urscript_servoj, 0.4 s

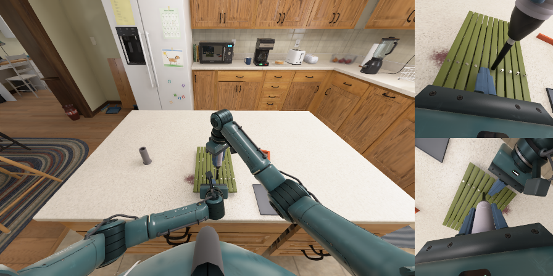R joints 49 -1 -36 73 29 -114 -7, 522 -47 178, 0 0 -100, -71 71 0, 34. L joints 33 8 -77 83 -22 -71 -96, 500 -25 50, 83 0 -56, 0 -100 0, 0. Torso joints 454. Base. Head 0 39. Camera 113 0 633, 78 0 -63, 0 -100 0
servoj([0.8624, -0.0110, -0.6265, 1.2807, 0.5032, -1.9862, -0.1178]) # right
rq_move(177) # right
servoj([0.5757, 0.1407, -1.3498, 1.4559, -0.3757, -1.2458, -1.6839]) # left
rq_move(255) # left
set_torso([0.454])
set_base([0.000, 0.000, 0.0000])
set_head([0.0013, 0.6786])

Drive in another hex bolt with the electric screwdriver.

servoj([0.8575, -0.0104, -0.6269, 1.2723, 0.5038, -1.9758, -0.1210]) # right
rq_move(254) # right
servoj([0.5743, 0.1395, -1.3497, 1.4449, -0.3639, -1.2409, -1.6867]) # left
set_head([-0.0012, 0.6786])
